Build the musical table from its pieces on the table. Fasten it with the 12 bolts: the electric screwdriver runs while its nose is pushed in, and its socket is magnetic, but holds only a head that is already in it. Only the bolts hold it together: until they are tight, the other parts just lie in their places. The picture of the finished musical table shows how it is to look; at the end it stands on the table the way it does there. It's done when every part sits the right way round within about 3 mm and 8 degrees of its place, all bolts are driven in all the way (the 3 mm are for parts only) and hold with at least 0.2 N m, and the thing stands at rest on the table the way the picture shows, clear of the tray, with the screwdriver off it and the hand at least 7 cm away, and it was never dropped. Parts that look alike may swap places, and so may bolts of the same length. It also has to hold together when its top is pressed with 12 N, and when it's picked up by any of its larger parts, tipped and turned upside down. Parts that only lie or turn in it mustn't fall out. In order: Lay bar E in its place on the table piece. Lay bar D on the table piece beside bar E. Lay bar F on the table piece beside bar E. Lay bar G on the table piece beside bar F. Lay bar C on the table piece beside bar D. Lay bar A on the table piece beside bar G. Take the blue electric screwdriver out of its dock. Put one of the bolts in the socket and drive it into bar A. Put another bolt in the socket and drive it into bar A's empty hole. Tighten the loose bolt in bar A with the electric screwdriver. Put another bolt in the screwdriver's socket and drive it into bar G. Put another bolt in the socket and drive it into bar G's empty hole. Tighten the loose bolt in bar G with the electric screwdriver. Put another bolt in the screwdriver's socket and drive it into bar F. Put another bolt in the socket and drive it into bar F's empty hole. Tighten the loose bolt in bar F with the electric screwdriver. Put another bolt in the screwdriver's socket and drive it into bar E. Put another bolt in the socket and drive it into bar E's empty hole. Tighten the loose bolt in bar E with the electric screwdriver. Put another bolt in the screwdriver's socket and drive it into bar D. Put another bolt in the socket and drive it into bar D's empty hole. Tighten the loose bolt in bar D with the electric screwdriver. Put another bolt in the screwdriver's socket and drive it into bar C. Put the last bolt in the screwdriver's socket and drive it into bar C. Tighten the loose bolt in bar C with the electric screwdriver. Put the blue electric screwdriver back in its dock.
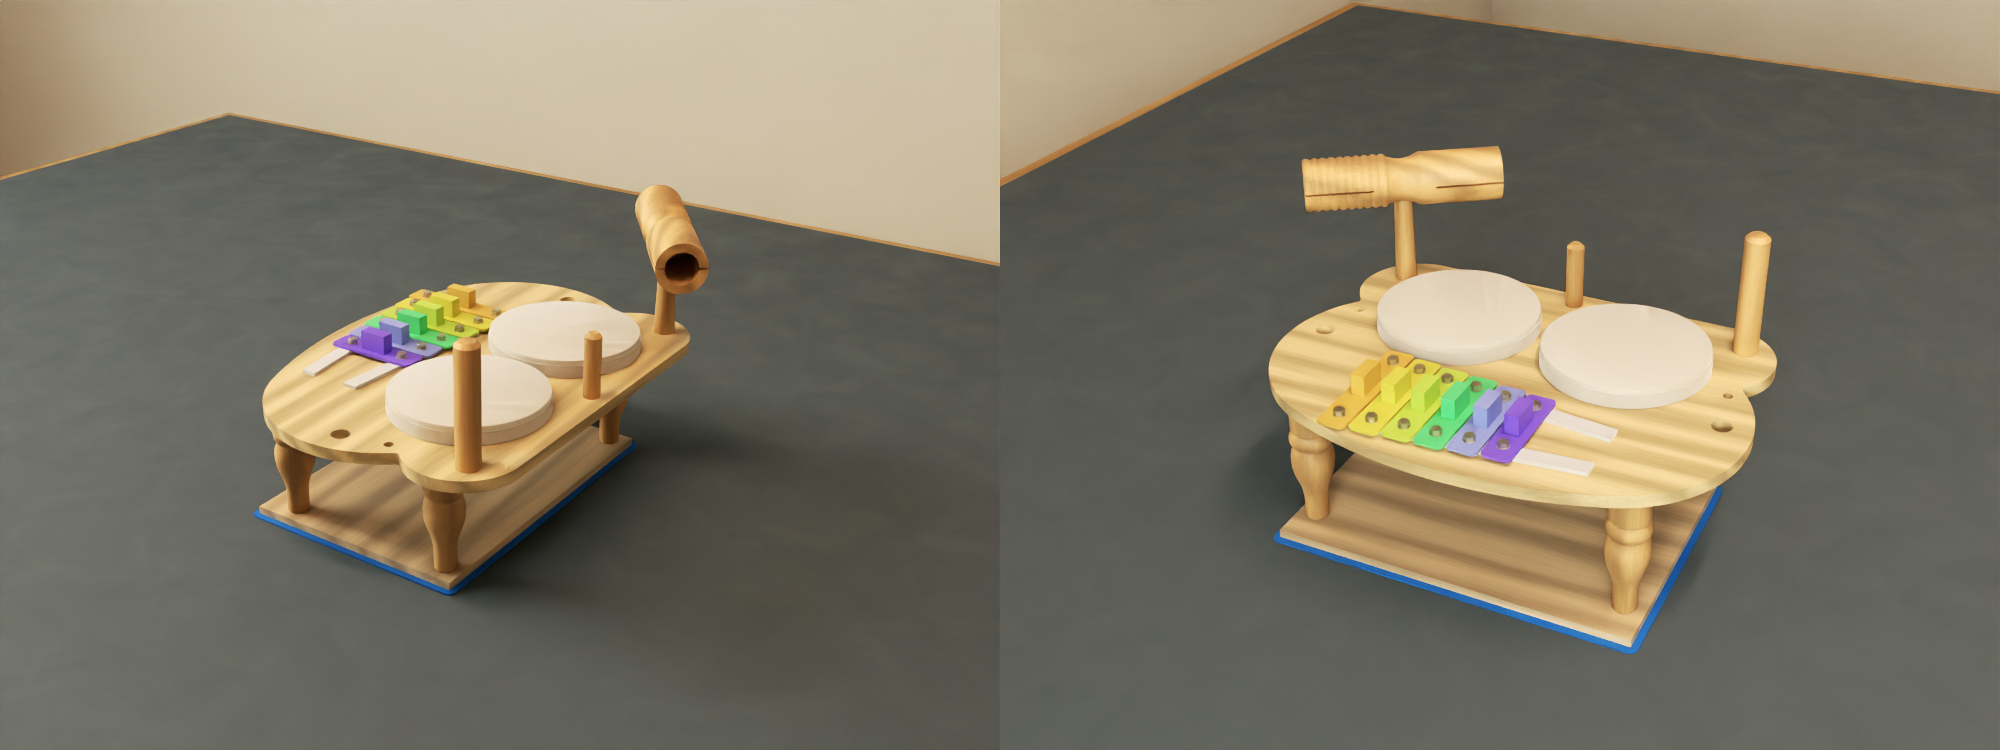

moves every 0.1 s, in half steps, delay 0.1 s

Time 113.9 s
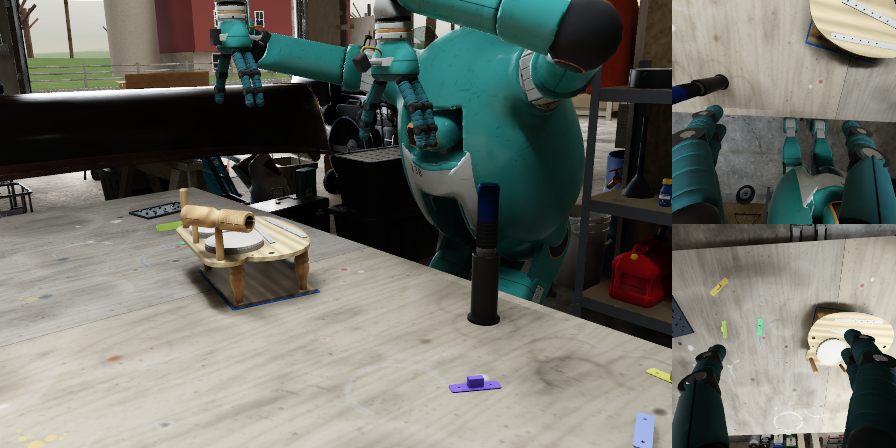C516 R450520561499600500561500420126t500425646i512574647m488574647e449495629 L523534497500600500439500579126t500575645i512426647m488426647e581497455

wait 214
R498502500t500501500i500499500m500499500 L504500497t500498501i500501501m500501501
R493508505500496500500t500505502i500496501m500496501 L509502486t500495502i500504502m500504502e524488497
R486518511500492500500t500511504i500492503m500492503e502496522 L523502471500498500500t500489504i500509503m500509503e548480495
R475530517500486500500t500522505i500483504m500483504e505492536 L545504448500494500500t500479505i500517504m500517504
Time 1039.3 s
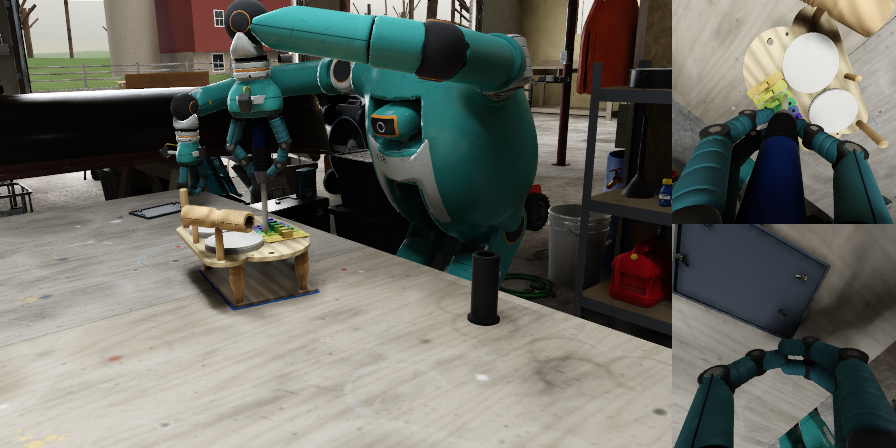C516 R403589646500600500525500597000t500495628i512503629m488504630e448519704 L468546501504600503401503514017t500518645i512482646m488485647e539502492

hold
hold
hold
hold
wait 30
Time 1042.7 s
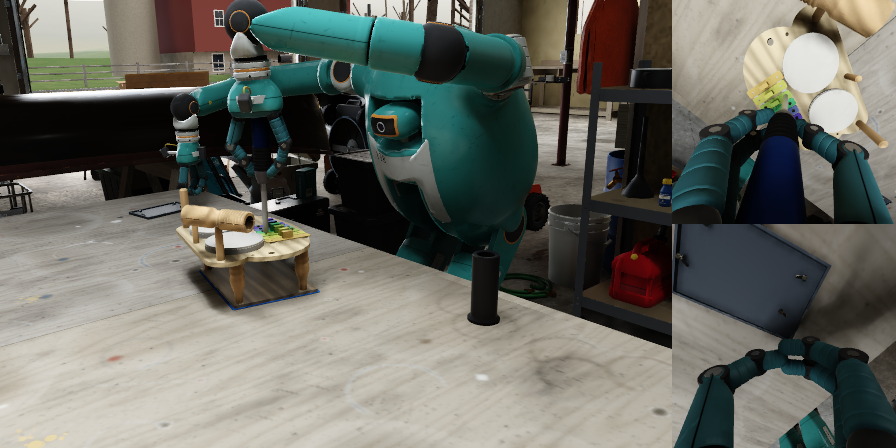C516 R403589646500600500525500597000t500495628i512503629m488504630e448519704 L468546501504600503401503514017t500518645i512482646m488485647e539502492

hold
hold
hold
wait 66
R496502503 L500502500
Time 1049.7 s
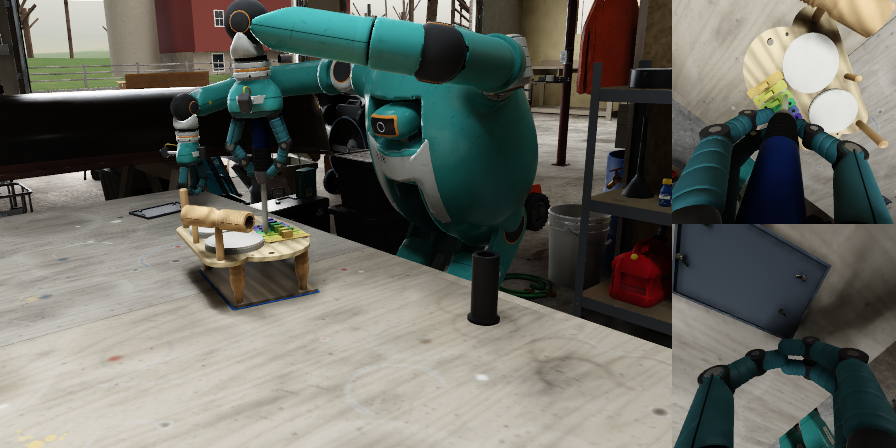C516 R403589646500600500525500597000t500495628i512503629m488504630e448519704 L468546501504600503401503514017t500518645i512482646m488485647e539502492

R491506506 L498504500
R485512509 L498508500
R480516510 L498512500
R480518510498498502500 L498512500
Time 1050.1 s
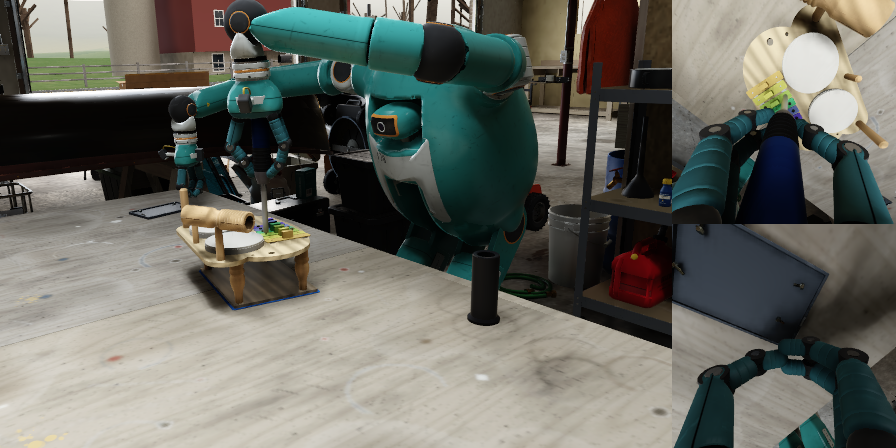C516 R400591648500600500525500597000t500495628i512503629m488504630e448520703 L468547501504600502401504514017t500517645i512482646m488485647e538502492

R484520509
R491518506 L500508500t500474487
R496514501 L500510500
R498510500
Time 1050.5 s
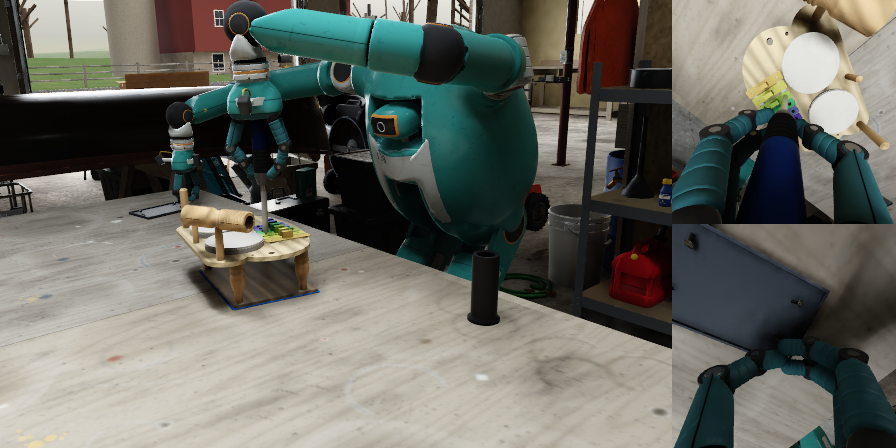C516 R398595650499600500524501597000t500495628i512503629m488504630e448522703 L468547501504600502401504514017t500517645i512482646m488485647e538502492

R498506500 L500508502
L500508502
R499500496 L500510500
R497500496
